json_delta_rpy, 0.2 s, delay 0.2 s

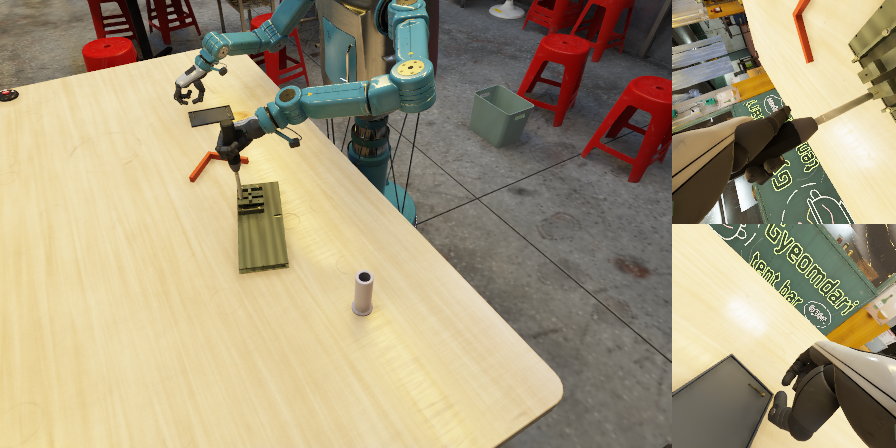R 584 -267 35, 13 -1 -99, 99 -11 13, 4, tips 18 33 106, 18 60 108, 7 43 74. L 658 326 196, 78 46 -43, -49 87 4, 0, tips 67 -95 78, 21 -31 72, 5 -29 62. Base. Camera 839 1181 833, -36 -61 -71, -87 50 1

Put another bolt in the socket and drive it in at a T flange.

{"left": {"position": {"x": -0.2, "y": -0.6, "z": -1.7}}}
